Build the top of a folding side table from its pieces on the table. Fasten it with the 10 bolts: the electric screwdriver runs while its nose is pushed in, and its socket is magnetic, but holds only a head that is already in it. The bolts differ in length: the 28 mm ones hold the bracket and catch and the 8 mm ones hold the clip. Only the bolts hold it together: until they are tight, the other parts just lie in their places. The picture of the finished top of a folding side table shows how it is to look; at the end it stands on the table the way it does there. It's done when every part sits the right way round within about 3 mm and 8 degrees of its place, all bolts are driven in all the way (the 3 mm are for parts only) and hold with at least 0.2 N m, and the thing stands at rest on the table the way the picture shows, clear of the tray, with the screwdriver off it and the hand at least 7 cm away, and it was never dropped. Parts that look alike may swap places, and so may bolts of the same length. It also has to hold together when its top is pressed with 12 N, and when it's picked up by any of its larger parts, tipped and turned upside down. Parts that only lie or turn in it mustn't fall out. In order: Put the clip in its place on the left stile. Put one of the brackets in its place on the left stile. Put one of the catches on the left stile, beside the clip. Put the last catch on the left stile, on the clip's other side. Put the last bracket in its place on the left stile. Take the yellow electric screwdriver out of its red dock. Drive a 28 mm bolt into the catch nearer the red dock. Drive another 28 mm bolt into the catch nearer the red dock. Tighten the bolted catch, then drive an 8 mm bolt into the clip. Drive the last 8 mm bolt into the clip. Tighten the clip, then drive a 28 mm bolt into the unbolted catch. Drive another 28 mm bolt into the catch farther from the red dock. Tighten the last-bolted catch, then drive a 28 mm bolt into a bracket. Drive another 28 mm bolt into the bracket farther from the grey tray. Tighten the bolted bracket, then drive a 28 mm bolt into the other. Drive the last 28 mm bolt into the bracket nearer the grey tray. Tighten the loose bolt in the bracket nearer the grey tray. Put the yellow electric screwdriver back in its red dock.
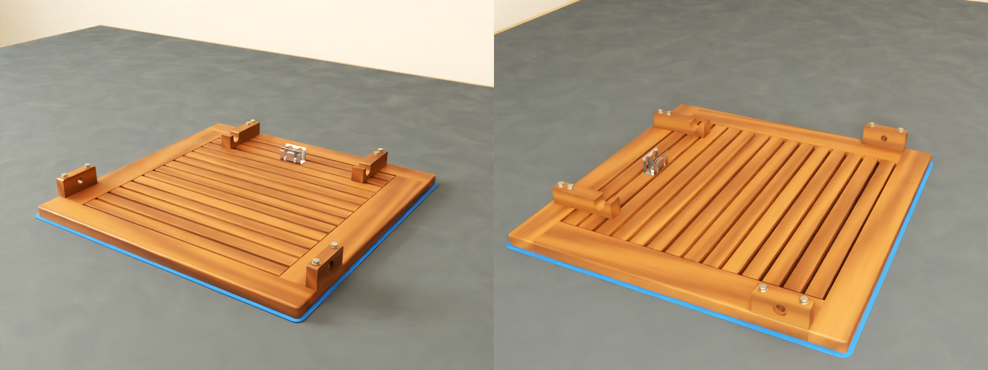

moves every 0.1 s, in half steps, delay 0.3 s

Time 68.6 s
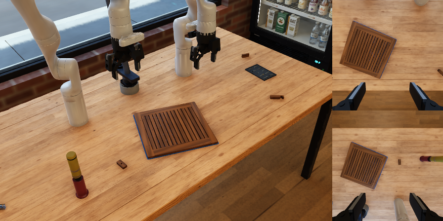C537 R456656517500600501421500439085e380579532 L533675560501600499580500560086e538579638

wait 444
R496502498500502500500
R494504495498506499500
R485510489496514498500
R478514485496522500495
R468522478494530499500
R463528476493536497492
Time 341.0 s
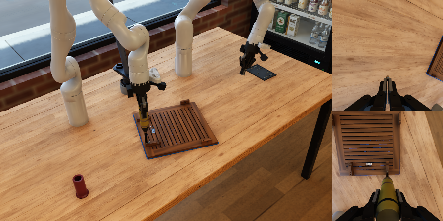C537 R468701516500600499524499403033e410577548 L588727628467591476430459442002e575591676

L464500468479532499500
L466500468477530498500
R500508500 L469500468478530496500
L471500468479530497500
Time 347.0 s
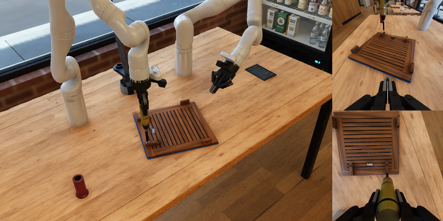C537 R470697516501600499523499403033e409577548 L546724584439564454439499580002e607627685

hold
hold
hold
hold
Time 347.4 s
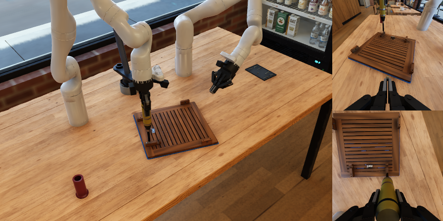C537 R471699517500600499524499403033e411577548 L546724584439564454439499580002e607627685

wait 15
R500500500
R499504502
R497506501
R497506501
R500504500
hold
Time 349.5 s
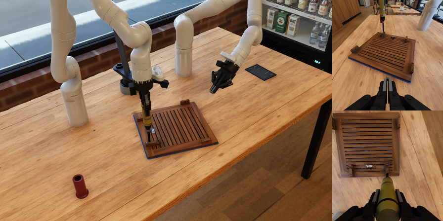C537 R471699516501600499524499403033e411577548 L546724584439564454439499580002e607627685

hold
hold
hold
hold
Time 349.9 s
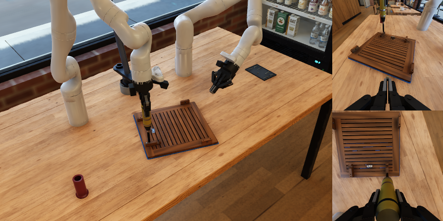C537 R471699517501600499523499403033e411577548 L546724584439564454439499580002e607627685

hold
hold
hold
hold
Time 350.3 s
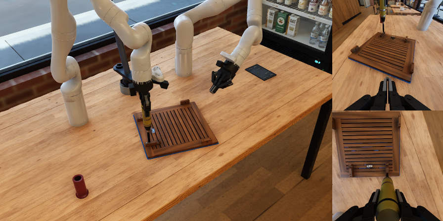C537 R471699517500600499524499403033e411577548 L546724584439564454439499580002e607627685

hold
hold
hold
hold
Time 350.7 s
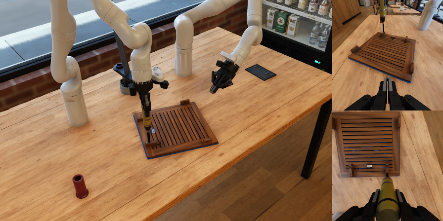C537 R471699517500600499524499403033e411577548 L546724584439564454439499580002e607627685

hold
hold
hold
hold
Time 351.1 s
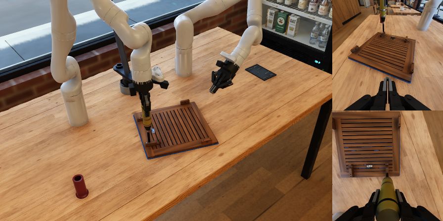C537 R471699517500600499524499403033e411577548 L546724584439564454439499580002e607627685

hold
hold
R499506502
R499510502
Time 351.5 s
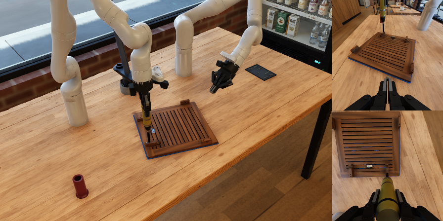C537 R471699517500600499524499403033e411577548 L546724584439564454439499580002e607627685

R499514502
R499516502
hold
R498512504
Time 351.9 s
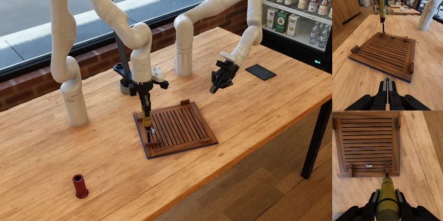C537 R471700517501600499523499403033e411577548 L546724584439564454439499580002e607627685

R498514499
hold
hold
hold
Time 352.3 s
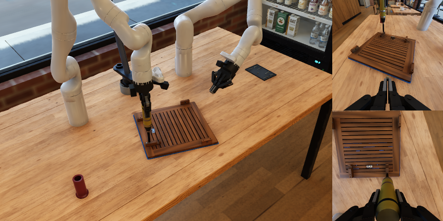C537 R471700517500600499523499403033e411577548 L546724584439564454439499580002e607627685

hold
R500514500
hold
R499510502
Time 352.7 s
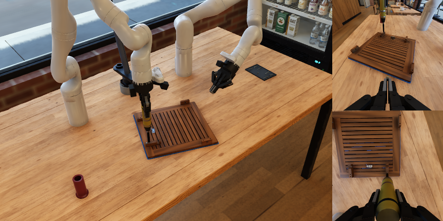C537 R471700517500600499524499403033e411578547 L546724584439564454439499580002e607627685

hold
hold
R497512501
hold
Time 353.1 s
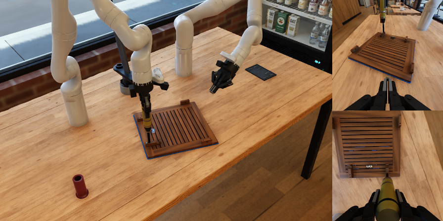C537 R471701517501600499524499403033e412578547 L546724584439564454439499580002e607627685

hold
hold
hold
hold
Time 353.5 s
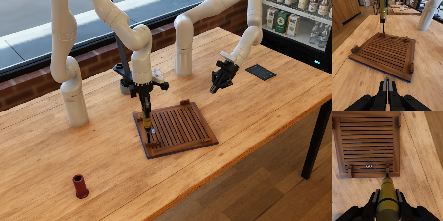C537 R471701517501600499524499403033e412578547 L546724584439564454439499580002e607627685

hold
hold
hold
R500510500
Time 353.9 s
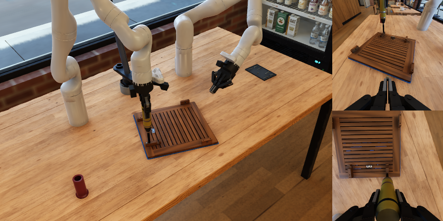C537 R471701517501600499524499403033e412578547 L546724584439564454439499580002e607627685

hold
hold
R497510501
hold
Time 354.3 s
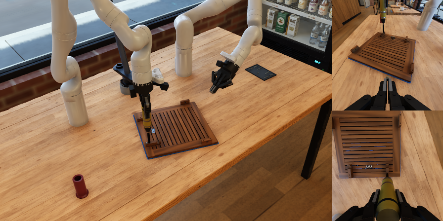C537 R471702517501600499524499403033e412578547 L546724584439564454439499580002e607627685

hold
hold
hold
hold
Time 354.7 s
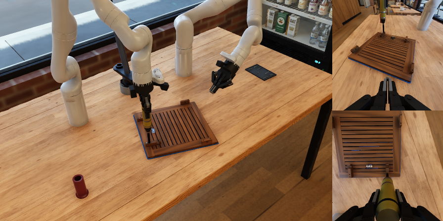C537 R471702517501600499524499403033e412578547 L546724584439564454439499580002e607627685

hold
hold
hold
hold
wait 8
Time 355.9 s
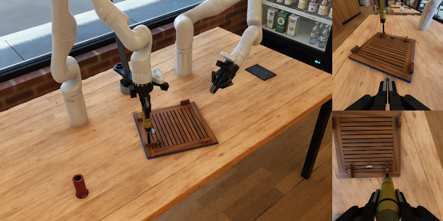C537 R471702517501600499524499403033e412578547 L546724584439564454439499580002e607627685

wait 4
R500510500
hold
hold
R497510501
hold
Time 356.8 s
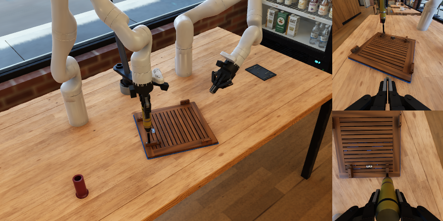C537 R471702517500600499524499403033e412578547 L546724584439564454439499580002e607627685

hold
hold
hold
hold
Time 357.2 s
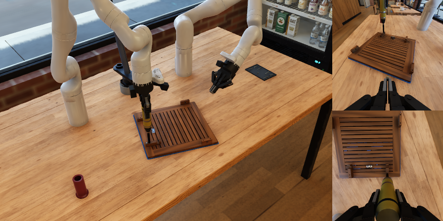C537 R471702517501600499524499403033e412578547 L546724584439564454439499580002e607627685

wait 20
R500510500
hold
R500512500
hold
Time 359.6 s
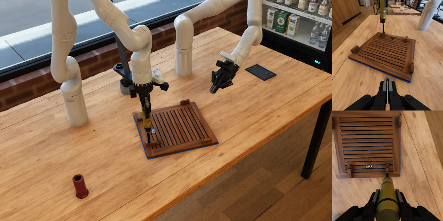C537 R471702517501600499524499403033e412578547 L546724584439564454439499580002e607627685

hold
R498512499
hold
hold
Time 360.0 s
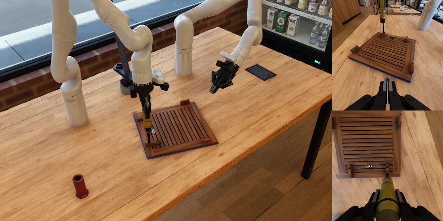C537 R471702517500600499524499403033e412578547 L546724584439564454439499580002e607627685

hold
hold
hold
hold
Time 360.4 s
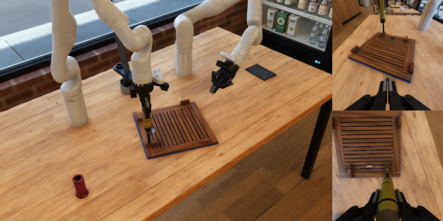C537 R471702517500600499524499403033e412578547 L546724584439564454439499580002e607627685

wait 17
R499508502
R499504502
R498498499
R498498499
